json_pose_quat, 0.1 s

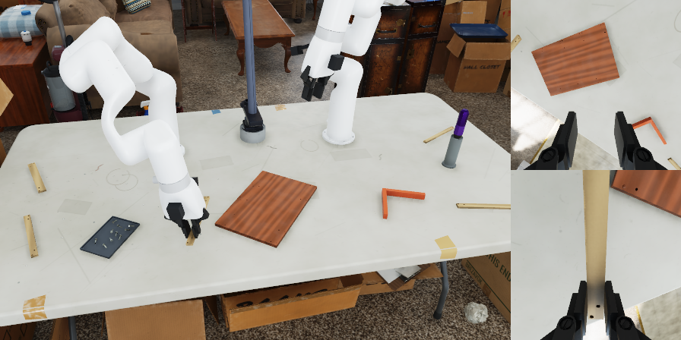R 587 -272 86, 0 17 -99, 34 93 16, 17. L 374 106 351, 0 -20 -98, -55 82 -17, 40. Camera 1471 -266 861, -81 15 -56, 18 98 0
{"right": {"position": [0.587, -0.272, 0.086], "rotation": [0.014, -0.170, -0.982, -0.083], "gripper": 0.017}, "left": {"position": [0.374, 0.106, 0.351], "rotation": [0.031, 0.283, -0.954, 0.096], "gripper": 0.040}}

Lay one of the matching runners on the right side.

{"right": {"position": [0.575, -0.262, 0.100], "rotation": [0.041, -0.299, -0.945, -0.123], "gripper": 0.000}, "left": {"position": [0.375, 0.099, 0.341], "rotation": [0.062, 0.402, -0.903, 0.135]}}
